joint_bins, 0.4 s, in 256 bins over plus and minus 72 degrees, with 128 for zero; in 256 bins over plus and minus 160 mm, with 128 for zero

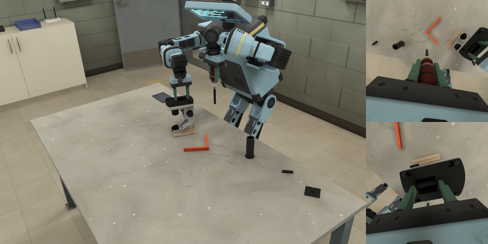R joints 113 1 -87 79 88 -93 7, 486 64 214, 0 1 -100, 94 -33 0, 57. L joints 137 57 -87 108 -70 107 -126, 437 298 384, 0 0 -100, 0 -100 0, 31. Torso joints 434. Base. Camera 1374 1518 983, -46 -75 -48, -83 55 -6

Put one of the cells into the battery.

129 128 129 128 129 127 128 132 128 128 128 128 128 128 128 49 128 128 128 128
